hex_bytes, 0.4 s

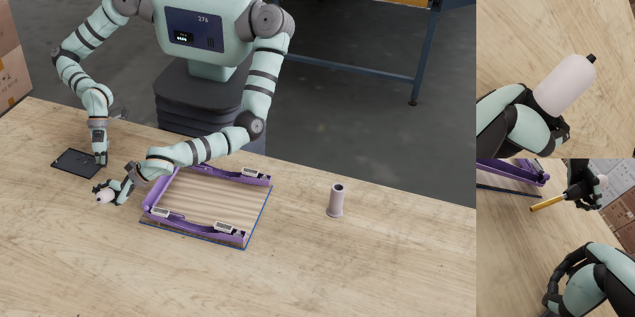R -401 1100 1277, 0 100 -1, 1 -1 -100, 0, tips 15 34 90, 17 44 91, 5 38 53. L -379 1033 1088, -98 6 20, 4 -89 46, 0, tips 13 -31 102, 17 -37 103, 4 -36 101. Base. Camera 1132, 0 64 77, 100 -1 0

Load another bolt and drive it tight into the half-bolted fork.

90986A8097A676848BFFF80080080080080080080080080070176388A7C27D375CFFF800800800800800800800800800800800800
